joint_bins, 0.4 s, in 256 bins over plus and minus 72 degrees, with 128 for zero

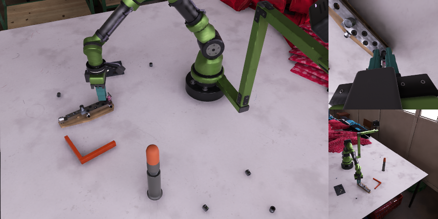R joints 12 31 7 104 -19 53 1, 420 -49 54, 0 0 -100, -31 -95 0, 14. Camera 510 875 858, -25 -67 -70, -93 35 -1

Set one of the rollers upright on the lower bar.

127 128 127 129 127 126 130 31
